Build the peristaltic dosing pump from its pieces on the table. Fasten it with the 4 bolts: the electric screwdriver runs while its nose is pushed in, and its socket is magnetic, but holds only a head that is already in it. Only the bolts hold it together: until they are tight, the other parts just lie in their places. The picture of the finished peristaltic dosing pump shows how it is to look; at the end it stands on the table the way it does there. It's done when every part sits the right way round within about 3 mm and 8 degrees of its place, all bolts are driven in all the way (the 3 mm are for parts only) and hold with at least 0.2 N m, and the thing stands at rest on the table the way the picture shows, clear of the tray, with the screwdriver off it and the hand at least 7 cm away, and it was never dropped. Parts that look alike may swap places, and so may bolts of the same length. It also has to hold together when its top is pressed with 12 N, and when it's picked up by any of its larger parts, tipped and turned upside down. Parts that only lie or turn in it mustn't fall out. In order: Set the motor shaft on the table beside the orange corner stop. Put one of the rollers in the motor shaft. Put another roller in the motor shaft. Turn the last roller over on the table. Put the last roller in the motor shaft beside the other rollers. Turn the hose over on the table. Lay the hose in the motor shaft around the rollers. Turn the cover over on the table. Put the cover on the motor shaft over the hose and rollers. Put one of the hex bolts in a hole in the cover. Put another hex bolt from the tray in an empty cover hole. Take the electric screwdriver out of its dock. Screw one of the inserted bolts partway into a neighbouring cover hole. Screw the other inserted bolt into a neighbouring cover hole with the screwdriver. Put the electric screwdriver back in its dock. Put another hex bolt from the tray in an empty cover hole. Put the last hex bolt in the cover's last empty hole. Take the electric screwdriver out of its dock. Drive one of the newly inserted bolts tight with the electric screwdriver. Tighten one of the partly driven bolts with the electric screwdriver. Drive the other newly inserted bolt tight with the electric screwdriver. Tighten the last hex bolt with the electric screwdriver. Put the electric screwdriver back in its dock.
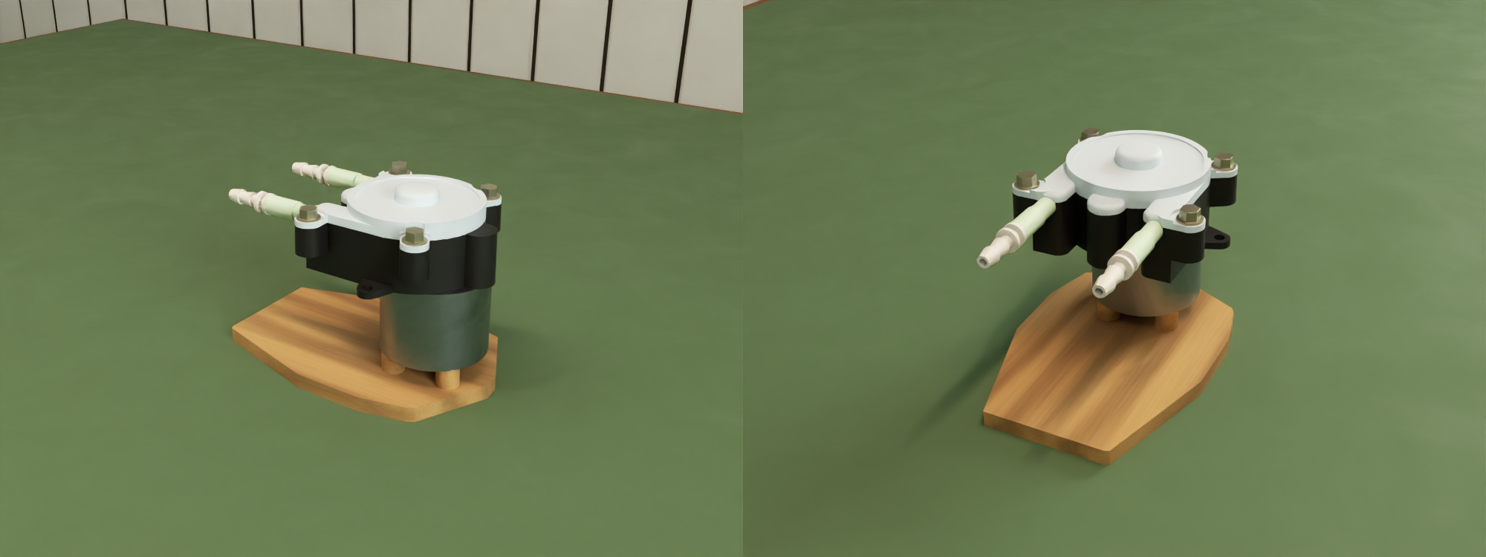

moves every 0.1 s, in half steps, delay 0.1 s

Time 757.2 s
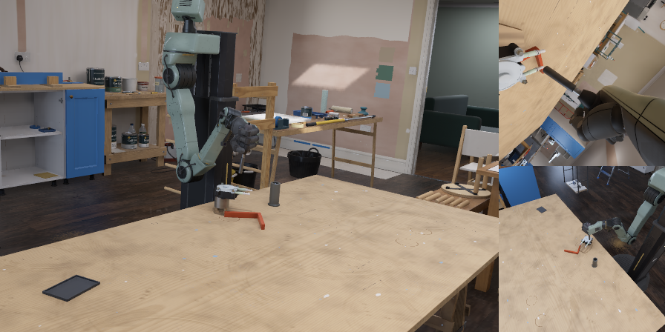C513 R492586722463510408592516465000t544574624i527546579m507546580r487543573e444637820

R444520466505536508500
R444522466504536508500
R446522467504536508500
R451522471504534506500
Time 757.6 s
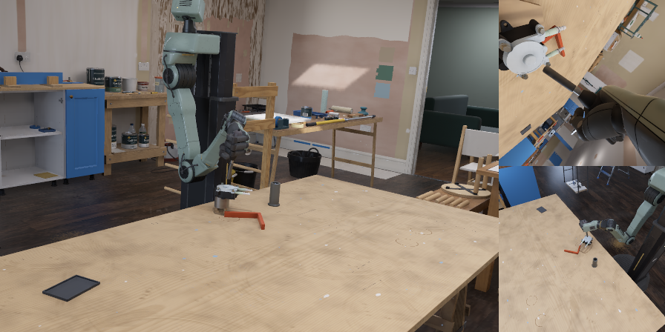C513 R479590715439509421578522442000t544574624i527546579m507546580r487543573e447636816

R458520476504528506500
R469516480505520504500
R480512486503514503500
hold
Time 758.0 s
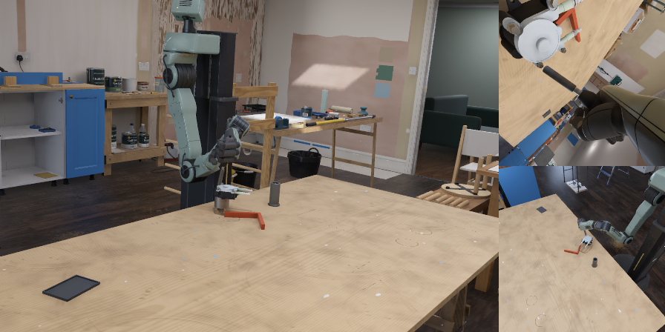C513 R470594710425508434565527429000t544574624i527546579m507546580r487543573e449634813

hold
Ri500509491m501509493
R499498502501500496500
hold
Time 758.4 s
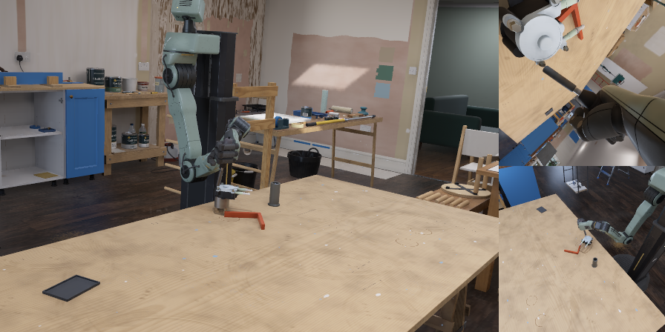C513 R470595710424507436563528428000t544574624i527546579m507546579r487543572e449634812

hold
R500500500
Rm500509494
hold
hold
hold
hold
hold
Ri501510492
hold
Rm499509494
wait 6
Rm500509493
hold
hold
hold
hold
Rm501509494
hold
hold
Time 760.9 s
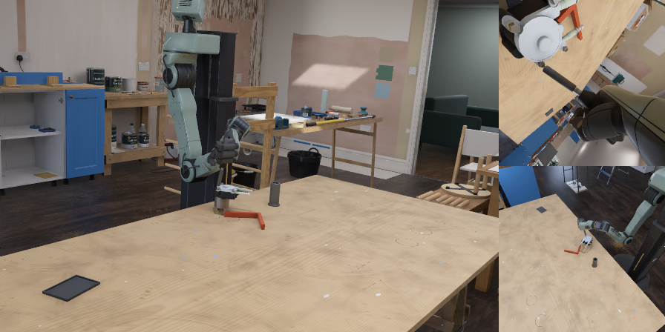C513 R470595710424508436564527428000t544574624i527546579m507546579r487543572e449634812

R503502497
R507510494498500499500i501509491
R505510493
R501506496m500509494
R498502499
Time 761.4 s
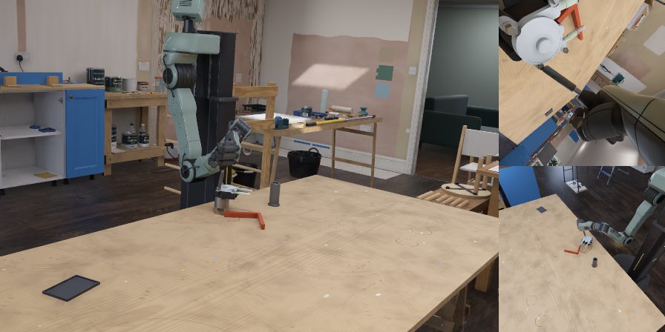C513 R471597709424507436564526427000t544574624i527546579m507546579r487543572e449634812

R498504499
hold
R497504501
R497502503m499509494
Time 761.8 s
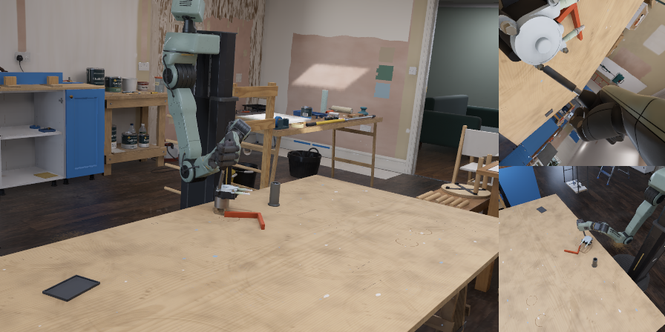C513 R471597708424508436564526427000t544574624i527546579m507546579r487543572e449634812

R497502503
R497502503
R497502503
R497502503
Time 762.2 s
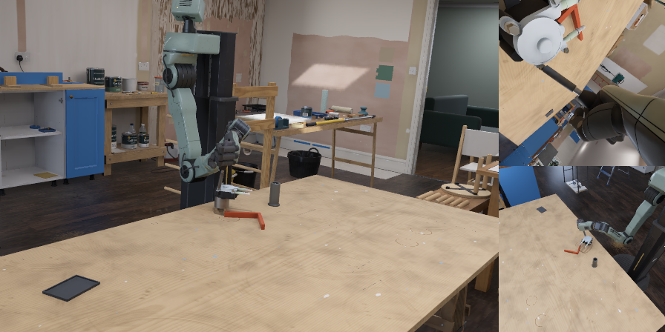C513 R470597709424509436564526428000t544574624i527546579m507546580r487543572e448634812

R496502505m500509493
R495502509496500499500
R491500512491500495500i500510492
R489498513488498491500
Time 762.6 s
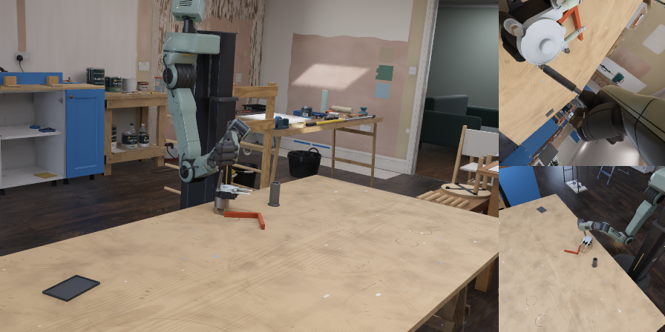C513 R469597710424509436564525427000t544574624i527546579m507546579r487543572e448635814

R489500513486498491500
R489500513486500491500
R491500514488500491500i501510492m501509494
R491500514488500491500
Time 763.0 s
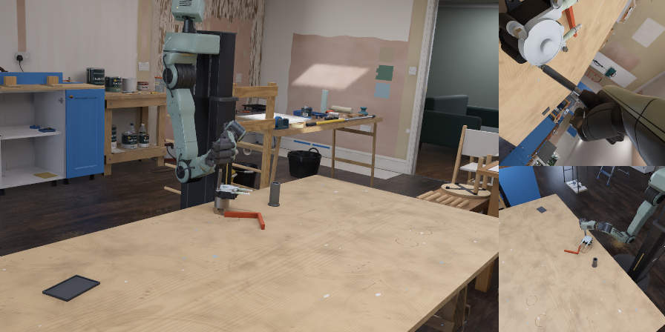C513 R467597713425509435566513426000t544574624i526546579m507546579r487543572e443637818

R491500514486500491500
R493498508489500494500
Rr500508493
R500498500
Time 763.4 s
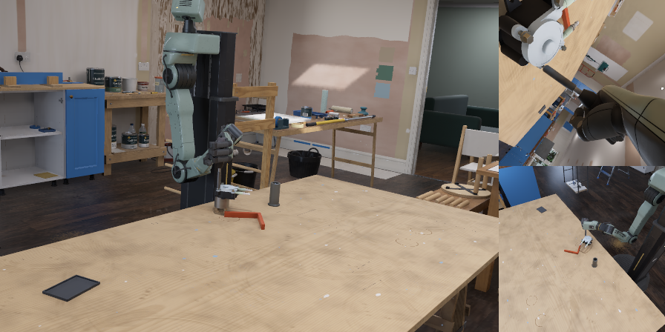C513 R465597715425508434566503425000t544574624i527546579m507546579r487543572e439638823

Rm500509494
hold
R499498502t499503499
hold
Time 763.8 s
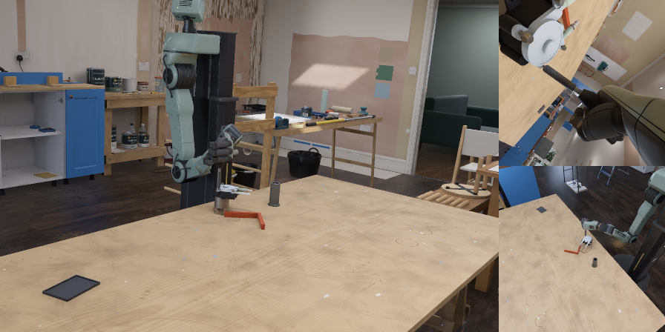C513 R465597715425507434566503425000t544575624i527547579m507546579r487543572e438638823

Rr499508493
Rm499509494
R500498500501500498500
hold
hold
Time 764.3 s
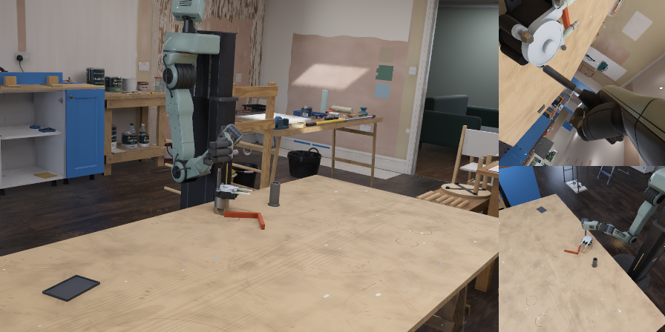C513 R465597715425507434566503425000t544575624i527547579m507546580r487543573e439638823

hold
Rm500509493r499508492
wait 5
Ri501509491
hold
hold
hold
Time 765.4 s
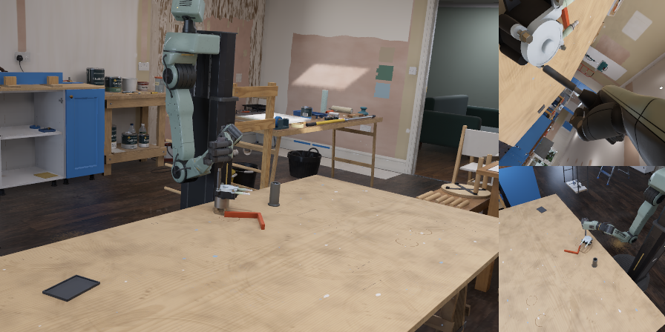C513 R465597715425507434566502425000t544575624i527546579m507546579r487543573e439638823

R500500500
R500506500m501509494
R498510499
R499512497
R499514497r500508492
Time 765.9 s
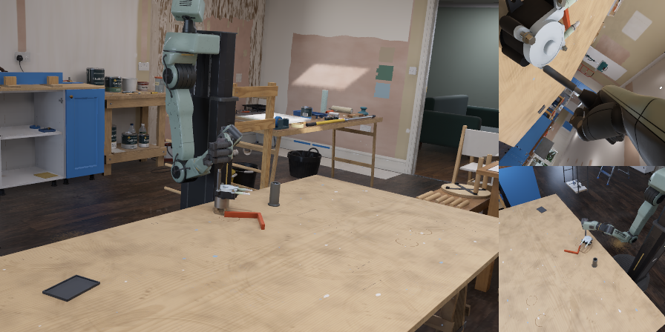C513 R465598715425508434566502425000t544575624i527546579m507546579r487543573e438638823

R499512497
R499512497
R499512497r499509491
R501512498
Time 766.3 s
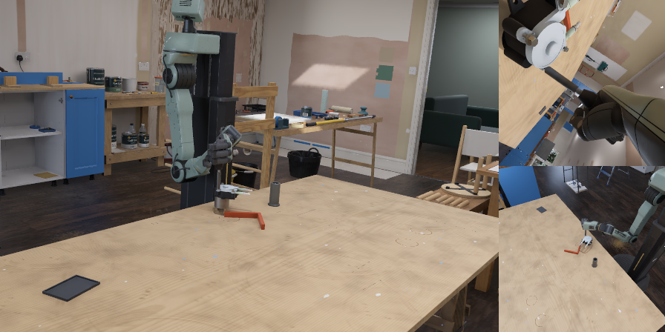C513 R464599715426509434567502425000t544575624i527546579m507546579r487543573e438638823

R501514496m500509493r499508492
hold
R501514498i501510492
Rr500508492
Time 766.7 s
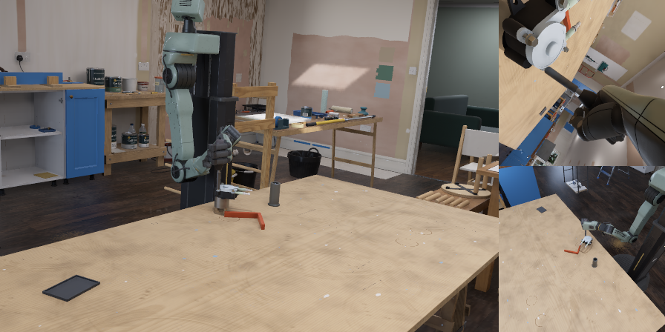C513 R464599714426510434567502426000t544575624i527546579m507546579r487543572e438638823

R503516499m500509494
hold
hold
hold
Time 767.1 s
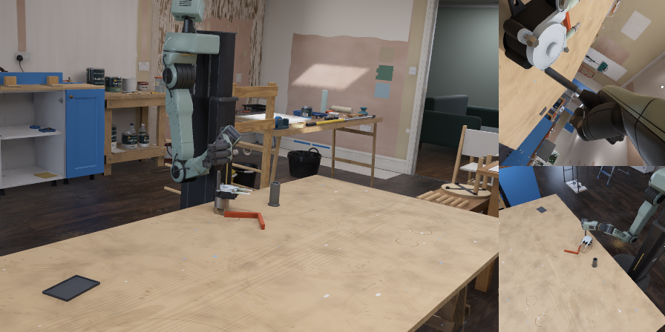C513 R464599715426510434567502426000t544575624i527546579m507546579r487543572e438638823

hold
hold
R501516498
hold
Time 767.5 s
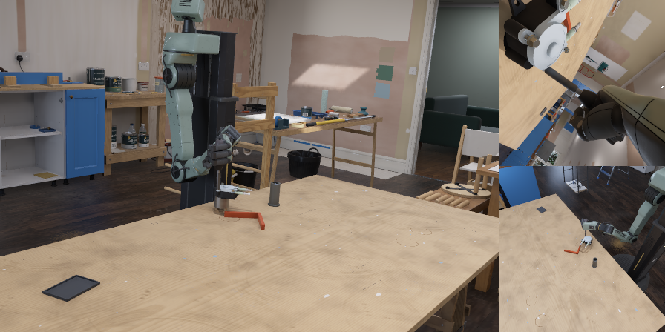C513 R464599714426510434567502426000t544575624i527546579m507546579r487543572e438638823

hold
hold
hold
R503516499
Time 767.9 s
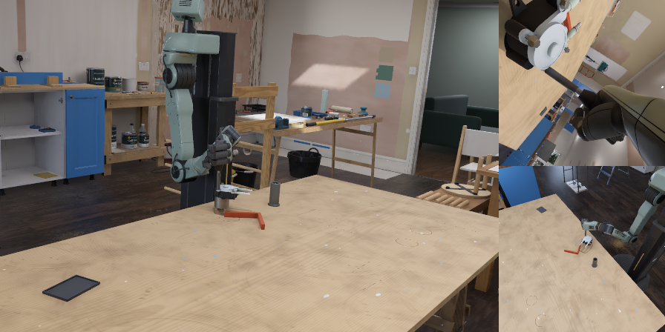C513 R464600714426510434567502426000t544575624i527546579m507546579r487543572e437638824

hold
hold
hold
R503516499
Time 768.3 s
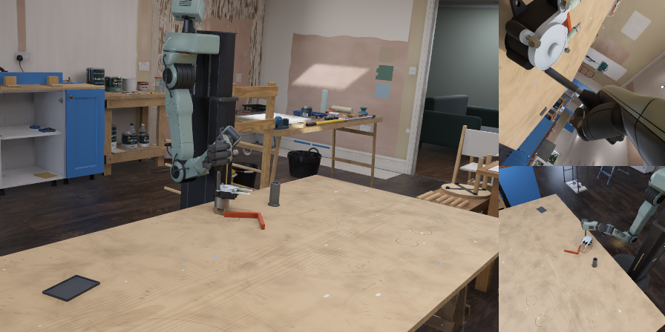C513 R464600714426510434567502426000t544575624i527546579m507546579r487543572e437638824

hold
hold
R503516499
hold
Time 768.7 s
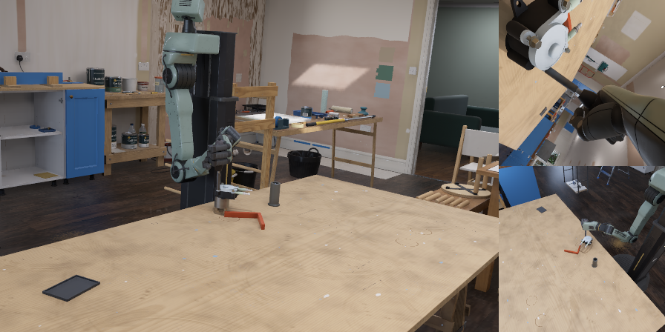C513 R464600714426510434567502426000t544575624i527546579m507546579r487543572e437638824

hold
hold
hold
hold
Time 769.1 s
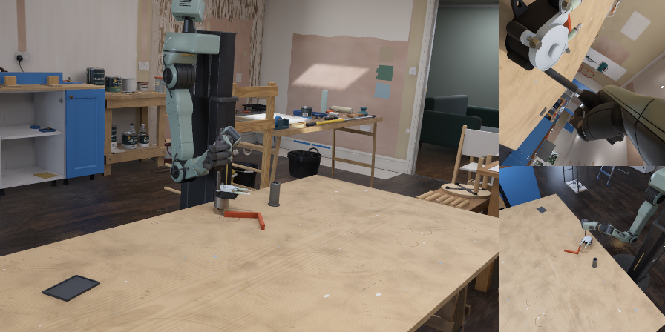C513 R464600714426510434567502426000t544575624i527547579m507546580r487543573e437638824

hold
hold
hold
hold
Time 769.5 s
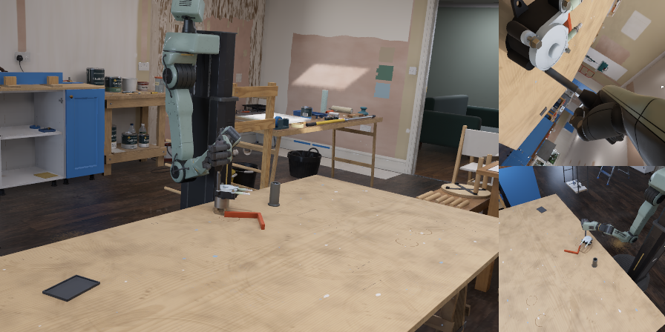C513 R464600714426510434567502426000t544575624i527547579m507546580r487543573e437638824

hold
hold
hold
hold
